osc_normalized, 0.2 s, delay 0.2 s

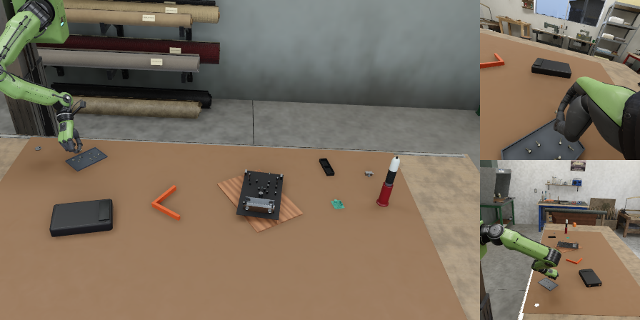R 268 -511 831, 37 -12 -92, -12 -99 8, 0, tips 18 38 106, 19 51 108, 7 45 63, -10 43 56. Base. Camera 837 -2035 1953, 5 80 -60, 100 -3 4

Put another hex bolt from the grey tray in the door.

[0.004, -0.002, 0.057, 0.000, 0.000, 0.000, 1.00, 0.000, 0.000, 0.000, 0.000, 0.000, 0.000, 0.000, 0.000, 0.000, 0.000, 0.000, 0.000, 0.000, 0.000, 0.000]
